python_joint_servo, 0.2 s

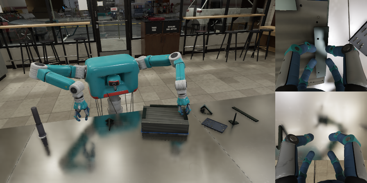R joints 105 78 -101 117 104 -73 -161, 421 -302 130, 0 0 -100, -82 -57 0, 46, tips 0 -29 123, 30 0 123, 0 30 123, -30 0 123. L joints 99 60 -106 76 -80 71 142, 579 372 90, 9 17 -98, -33 93 14, 30, tips 0 21 120, 22 0 121, 0 -22 121, -23 0 121. Torso joints 340. Base. Camera 1459 -293 793, -84 31 -45, 35 93 -3
right.servo_j([1.831, 1.365, -1.754, 2.034, 1.821, -1.267, -2.803])
right.gripper.move(0.046)
right.move_thumb(0.000, -0.029, 0.123)
right.move_index(0.030, 0.000, 0.123)
right.move_middle(0.000, 0.030, 0.123)
right.move_ring(-0.030, 0.000, 0.123)
left.servo_j([1.736, 1.044, -1.850, 1.332, -1.388, 1.240, 2.486])
left.gripper.move(0.030)
left.move_thumb(0.000, 0.021, 0.120)
left.move_index(0.022, 0.000, 0.121)
left.move_middle(0.000, -0.022, 0.121)
left.move_ring(-0.023, 0.000, 0.121)
torso.move(0.340)
base.move(0.000, 0.000, 0.000)

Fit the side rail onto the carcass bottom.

right.servo_j([1.832, 1.364, -1.754, 2.032, 1.822, -1.268, -2.803])
right.move_thumb(0.000, -0.030, 0.124)
right.move_middle(0.000, 0.031, 0.123)
left.servo_j([1.732, 1.045, -1.854, 1.341, -1.396, 1.233, 2.497])
left.gripper.move(0.016)
left.move_thumb(0.000, 0.010, 0.114)
left.move_index(0.011, 0.003, 0.117)
left.move_middle(-0.003, -0.009, 0.116)
left.move_ring(-0.004, 0.002, 0.111)
